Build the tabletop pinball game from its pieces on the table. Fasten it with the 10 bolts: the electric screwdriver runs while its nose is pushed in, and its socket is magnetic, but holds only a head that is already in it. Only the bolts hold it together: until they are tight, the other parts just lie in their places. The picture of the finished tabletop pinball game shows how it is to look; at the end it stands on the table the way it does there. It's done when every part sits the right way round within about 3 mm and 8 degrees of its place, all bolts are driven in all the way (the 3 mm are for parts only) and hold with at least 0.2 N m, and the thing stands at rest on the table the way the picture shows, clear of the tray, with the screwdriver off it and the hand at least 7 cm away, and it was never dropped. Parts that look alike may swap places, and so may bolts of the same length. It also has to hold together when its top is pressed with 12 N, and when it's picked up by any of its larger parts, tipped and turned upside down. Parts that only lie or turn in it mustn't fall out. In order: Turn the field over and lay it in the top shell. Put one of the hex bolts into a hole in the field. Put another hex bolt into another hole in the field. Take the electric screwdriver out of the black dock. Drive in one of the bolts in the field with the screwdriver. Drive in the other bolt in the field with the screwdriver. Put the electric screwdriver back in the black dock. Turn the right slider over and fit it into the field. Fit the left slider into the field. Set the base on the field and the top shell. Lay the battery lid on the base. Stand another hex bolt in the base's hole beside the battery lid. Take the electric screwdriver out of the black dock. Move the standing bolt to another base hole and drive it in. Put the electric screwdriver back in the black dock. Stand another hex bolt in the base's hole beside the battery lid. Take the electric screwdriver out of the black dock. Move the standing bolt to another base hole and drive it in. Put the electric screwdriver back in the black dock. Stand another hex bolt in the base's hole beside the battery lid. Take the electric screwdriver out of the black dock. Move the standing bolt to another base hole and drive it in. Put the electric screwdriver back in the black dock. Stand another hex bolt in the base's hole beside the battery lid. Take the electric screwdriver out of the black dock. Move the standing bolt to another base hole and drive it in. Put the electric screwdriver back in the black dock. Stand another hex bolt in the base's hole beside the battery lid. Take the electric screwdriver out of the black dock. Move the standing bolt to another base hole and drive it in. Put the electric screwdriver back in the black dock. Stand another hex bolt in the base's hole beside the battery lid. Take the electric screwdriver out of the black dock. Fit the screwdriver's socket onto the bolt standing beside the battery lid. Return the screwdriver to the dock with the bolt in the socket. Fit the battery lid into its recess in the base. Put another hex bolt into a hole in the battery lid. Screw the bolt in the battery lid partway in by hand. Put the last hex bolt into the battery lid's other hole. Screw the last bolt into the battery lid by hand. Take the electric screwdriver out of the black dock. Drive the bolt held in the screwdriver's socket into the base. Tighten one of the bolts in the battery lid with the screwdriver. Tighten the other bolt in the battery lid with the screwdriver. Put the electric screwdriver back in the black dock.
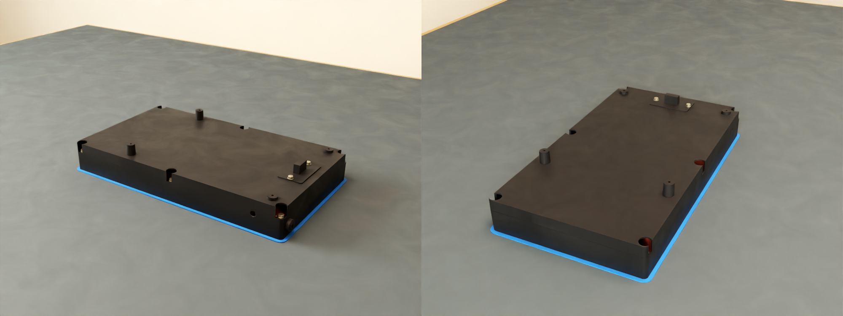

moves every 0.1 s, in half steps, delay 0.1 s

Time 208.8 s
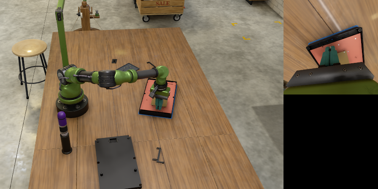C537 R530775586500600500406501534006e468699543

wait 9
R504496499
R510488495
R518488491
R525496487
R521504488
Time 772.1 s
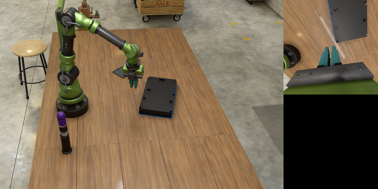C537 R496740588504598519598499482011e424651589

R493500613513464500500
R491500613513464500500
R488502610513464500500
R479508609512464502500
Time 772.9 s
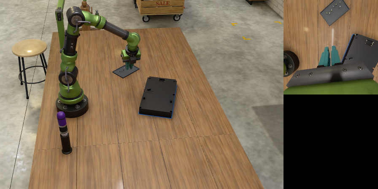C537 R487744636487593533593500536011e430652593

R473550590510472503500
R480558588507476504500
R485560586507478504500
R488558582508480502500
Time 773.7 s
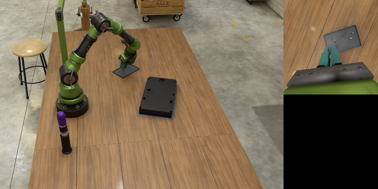C537 R478768672470589535575500566011e456664606

R498534514
R499524504
R500514500
hold
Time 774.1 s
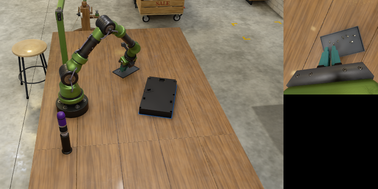C537 R478774674469588534574500567011e461669610

hold
hold
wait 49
R497500501502500501503
R491502508
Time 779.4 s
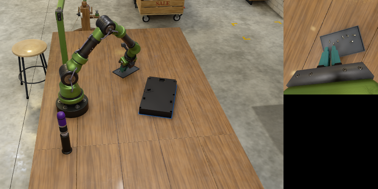C537 R478775674469588535574500567011e462669610

R484506516
R478506522
R475508525
R477510524
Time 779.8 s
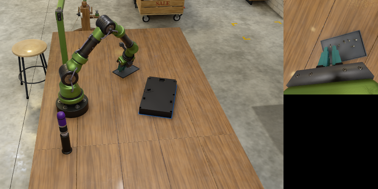C537 R474776678469588535574500567014e461669612

R481514519
R488514511
R494514504
R497510501
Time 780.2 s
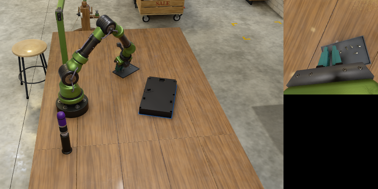C537 R470779682469588535574500567014e462671615

R500506500
hold
hold
hold
hold
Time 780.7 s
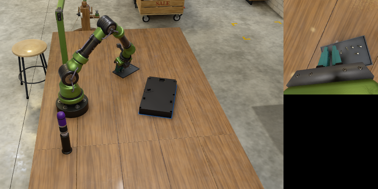C537 R470780682469588535574500567014e462672615

hold
hold
hold
hold
hold
R500500500500500500486
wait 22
R501488498
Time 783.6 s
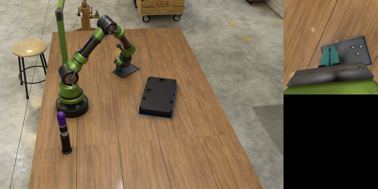C537 R470780682469588535574500567006e462672615

R503470497500502500500
R514454490500510500500
R528444478498520499500
R546442462499534502500
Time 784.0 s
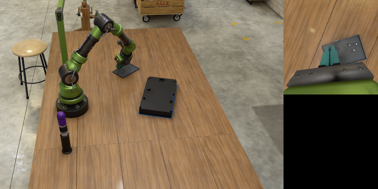C537 R473772680471588537578500563006e459668613

R562446451499546502500
R572458446500552500500
R575470444500556500500
R575484438500558500500
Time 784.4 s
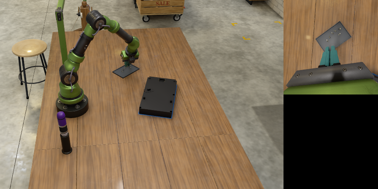C537 R487762669485588545595500532006e451661605

R575494436500558500500
R577500437498556499500
R578502435498556499500
R576502434501556498500
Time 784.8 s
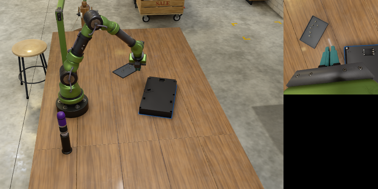C537 R503760655505588547599501488006e448659601

R574504434501556498500
R568506440500550500500
R559506448500544500500
R545514458498534499500
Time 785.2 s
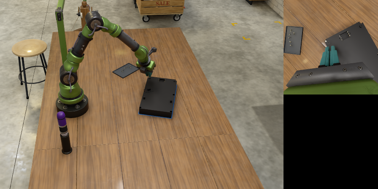C537 R519761642523588542587501450006e450659599

R531524470498522499500
R516526484498512499500
R506522496
R499514502
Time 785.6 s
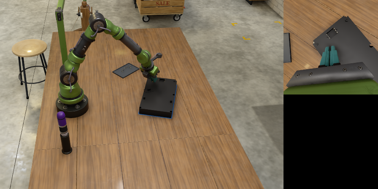C537 R525766636529588537578500438006e453661600

hold
hold
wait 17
R500502500
R500506500
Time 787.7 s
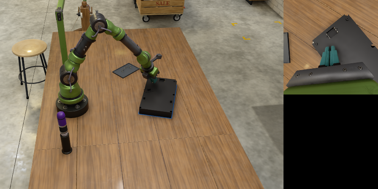C537 R525767637529588537579500438006e454662600

R501512498
R501516498
R500514500
R500510500
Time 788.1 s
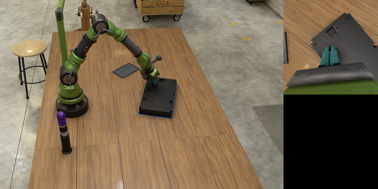C537 R525770636529588537579500438006e456663600

R500506500
hold
hold
hold
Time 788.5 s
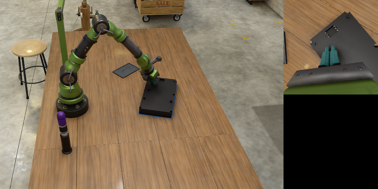C537 R525771636529588537579500438006e457663600

hold
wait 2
R500502500502500501514
R500502500502500501504
R500502500500500500500
